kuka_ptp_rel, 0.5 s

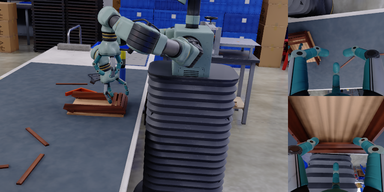R joints 87 14 -100 96 -105 102 -17, 386 -16 71, -36 -3 -93, -39 -90 18, 100, tips 0 -58 146, 50 29 147, -50 29 147. L joints 122 61 -102 124 -107 116 139, 372 290 269, -1 0 -100, -42 91 0, 40, tips 0 28 133, 24 -14 133, -24 -14 133. Torso joints 307. Base. Camera 144 1613 652, 6 -94 -33, -100 -8 5

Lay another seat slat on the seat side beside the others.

R: PTP_REL {A1 0.05, A2 0.09, A3 0.10, A4 0.48, A5 0.01, A6 -0.01, A7 0.40}
R: GRIP(99.8)
L: GRIP(39.5)
